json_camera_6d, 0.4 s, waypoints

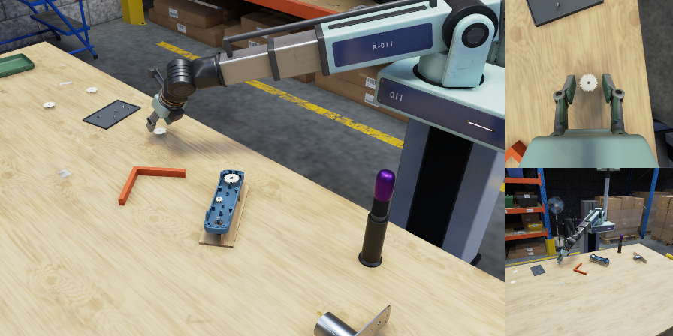R -258 -126 1404, -38 39 84, 75 -39 53, 46. Base. Camera 753, 0 -81 -58
{"arm": {"position": [-0.258, -0.126, 1.404], "rotation": [-0.536, -0.831, 0.148, 0.754, -0.392, 0.528], "gripper": 0.046}, "base": [0.000, 0.000, 0.000]}

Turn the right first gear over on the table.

{"arm": {"position": [-0.257, -0.119, 1.406], "rotation": [-0.364, -0.927, -0.084, 0.784, -0.354, 0.510], "gripper": 0.049}, "base": [0.000, 0.000, 0.000]}
